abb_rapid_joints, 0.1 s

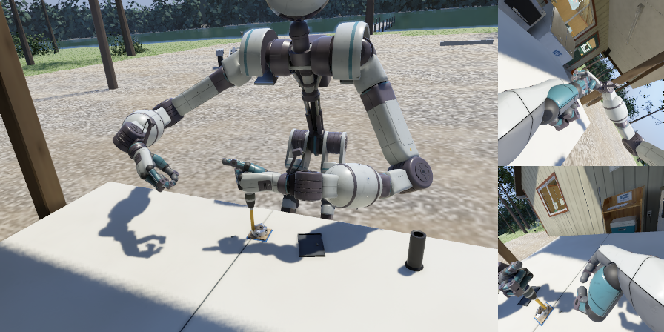R joints 51 59 -30 102 107 -53 10, 666 -242 202, -26 72 -65, 94 34 0, 1, tips 24 43 133, 27 74 135, 9 54 92. L joints 42 30 -34 109 109 -50 26, 536 -82 219, -57 -82 -1, -82 57 7, 0, tips 84 -118 98, 32 -44 78, 7 -44 75. Torso joints 471. Base. Camera 1448 436 675, -81 -43 -39, -43 90 -8
T_ROB_R: MoveAbsJ [50.8,59.2,-29.5,102.0,106.8,-53.3,10.1], vmax, fine, tool0;
T_ROB_R: g_MoveTo 0.8;
T_ROB_R: Set_thumb [24.5,43.1,132.8];
T_ROB_R: Set_index [27.0,74.1,134.9];
T_ROB_R: Set_middle [8.8,54.5,92.5];
T_ROB_L: MoveAbsJ [41.9,29.6,-33.9,109.3,108.5,-50.4,25.9], vmax, fine, tool0;
T_ROB_L: g_MoveTo 0.0;
T_ROB_L: Set_thumb [84.2,-117.6,98.4];
T_ROB_L: Set_index [32.0,-44.1,78.1];
T_ROB_L: Set_middle [6.8,-43.8,74.6];
Set_torso [470.5];
Set_base [0.0,0.0,0.0];

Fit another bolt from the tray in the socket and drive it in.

T_ROB_R: MoveAbsJ [50.9,59.2,-29.6,101.9,106.8,-53.4,10.1], vmax, fine, tool0;
T_ROB_R: g_MoveTo 1.0;
T_ROB_R: Set_index [27.0,74.0,134.9];
T_ROB_R: Set_middle [8.8,54.5,92.4];
T_ROB_L: MoveAbsJ [41.7,29.4,-33.8,108.8,109.1,-50.6,25.5], vmax, fine, tool0;
T_ROB_L: Set_thumb [83.2,-118.2,98.5];
T_ROB_L: Set_index [32.4,-49.2,73.5];
T_ROB_L: Set_middle [6.8,-48.5,69.1];
Set_base [0.1,0.1,0.0];
